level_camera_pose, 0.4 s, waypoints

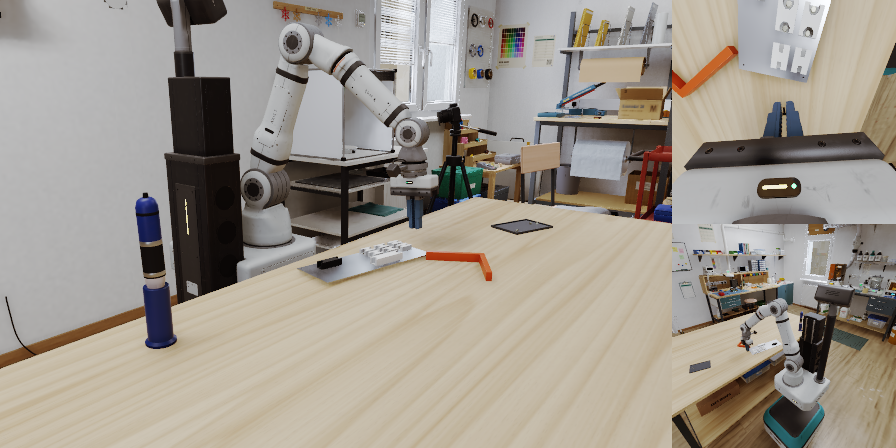R 199 327 1257, 6 100 -5, -81 8 59, 6. Base. Camera 1147, 0 25 97, 100 0 0
R550582564506600495419508559006 B500500500

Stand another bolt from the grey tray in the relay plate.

R535583555501600500436501577000
